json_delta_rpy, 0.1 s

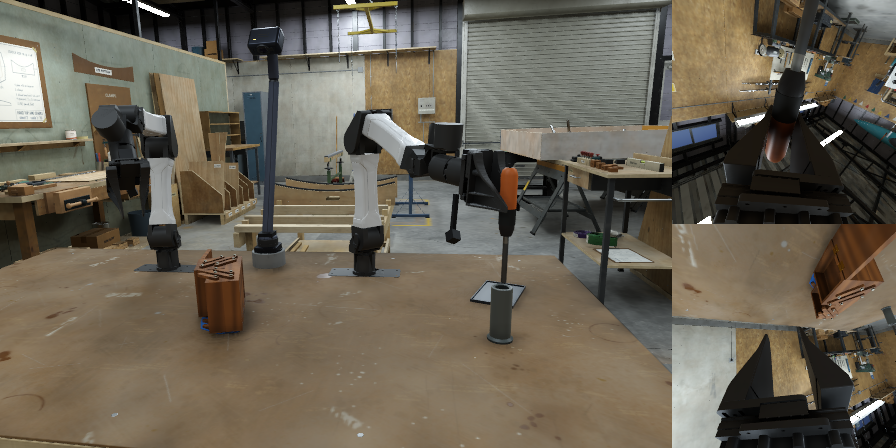R 356 -200 231, 51 41 -76, -63 78 0, 40. L 450 610 258, 77 63 -8, -63 78 -1, 29. Camera 1331 450 419, -96 -17 -21, -17 99 -3

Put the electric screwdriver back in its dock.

{"right": {"position": {"x": 0.1, "y": -0.1, "z": 0.3}}, "left": {"position": {"x": 1.6, "y": 1.2, "z": -6.6}, "rotation": {"roll": -0.5, "pitch": 0.6, "yaw": 0.0}, "grip": 0.26}}
